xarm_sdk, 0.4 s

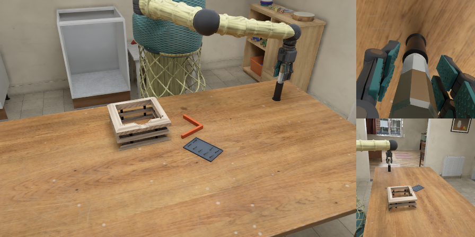R 643 330 147, -1 -1 -100, 100 6 -1, 50. Base. Camera 1705 -862 816, -74 39 -54, 46 89 1
arm.set_servo_cartesian([642.6, 329.7, 147.2, -179.4, 0.4, 93.3])
arm.set_gripper_position(382)
base.move(0.0, 0.0, 0.0)

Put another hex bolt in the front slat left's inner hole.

arm.set_servo_cartesian([641.9, 329.1, 152.8, -179.4, 0.2, 93.3])
arm.set_gripper_position(383)
